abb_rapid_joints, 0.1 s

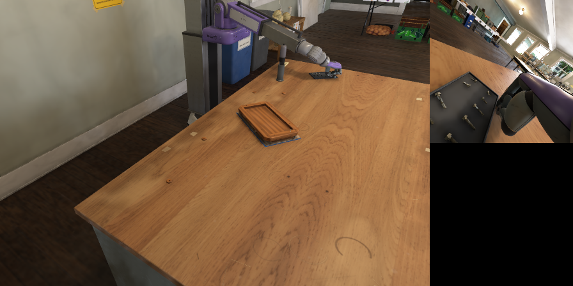R joints 13 77 254 54 -55 -80, 858 -37 9, 21 19 -96, 70 65 28, 0, tips 21 44 80, 18 50 119, 6 37 86, -9 31 78, -20 32 71. Torso joints 595. Base. Camera 1206 -1809 698, -47 67 -58, 82 57 -2
MoveAbsJ [12.7,77.1,253.8,53.6,-55.1,-79.5], vmax, fine, tool0;
g_MoveTo 0.0;
Set_thumb [21.1,44.1,80.4];
Set_index [17.6,50.4,119.5];
Set_middle [6.0,36.6,85.8];
Set_ring [-9.0,31.1,77.7];
Set_little [-19.8,32.0,70.7];
Set_torso [595.0];
Set_base [0.0,0.0,0.0];

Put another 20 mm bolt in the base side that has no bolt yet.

MoveAbsJ [12.3,77.1,259.1,54.5,-59.4,-82.7], vmax, fine, tool0;
Set_thumb [20.8,45.1,80.3];
Set_index [17.8,50.2,119.1];
Set_middle [5.9,35.8,85.9];
Set_ring [-9.0,31.1,77.5];
Set_little [-19.0,32.1,71.2];
